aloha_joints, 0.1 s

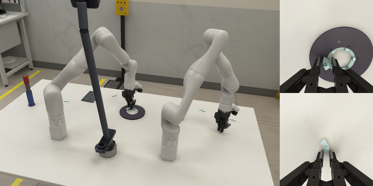R joints -35 39 13 114 -17 29 4, 356 -613 27, 0 0 -100, -83 -56 0, 15. L joints 54 47 22 94 -24 44 26, 449 -1 36, 0 -1 -100, -72 -70 1, 27. Camera -1001 -411 991, 85 20 -49, 24 -97 2
[0.936, 0.817, 0.389, 1.637, -0.420, 0.764, 0.446, 0.31, -0.607, 0.681, 0.227, 1.988, -0.296, 0.506, 0.064, 0.17]

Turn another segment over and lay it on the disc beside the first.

[0.912, 0.795, 0.367, 1.658, -0.435, 0.740, 0.480, 0.31, -0.631, 0.669, 0.211, 1.983, -0.294, 0.527, 0.092, 0.11]
